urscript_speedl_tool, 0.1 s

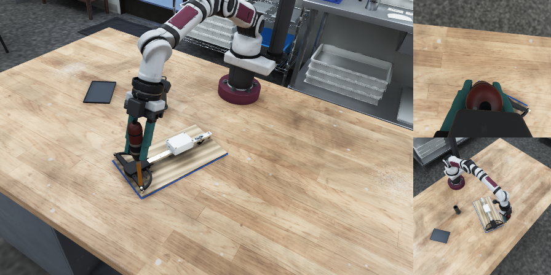R -126 516 528, -17 93 -31, -87 0 49, 32. Camera 1448, 5 66 75, 100 -8 0

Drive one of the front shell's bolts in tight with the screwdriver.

speedl(in_tool([-0.016, 0.001, 0.022, 0.00, 0.00, 0.00]), a=5)
rq_move(184)
